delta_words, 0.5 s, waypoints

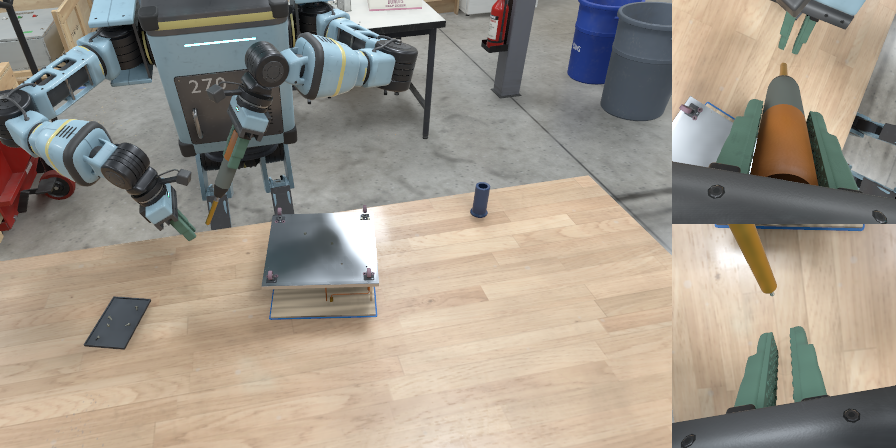R -357 739 920, 39 91 11, 27 0 -96, 12. L -241 572 955, -45 88 -15, -36 -3 93, 34. Base. Camera 927, -2 62 78, 100 4 0

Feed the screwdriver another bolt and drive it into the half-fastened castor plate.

R left 50 down 40 near 40 tipnear 2 cw 1 tipleft 8 close 2 L right 90 near 40 tipaway 3 tipright 9 close 34 B500500500
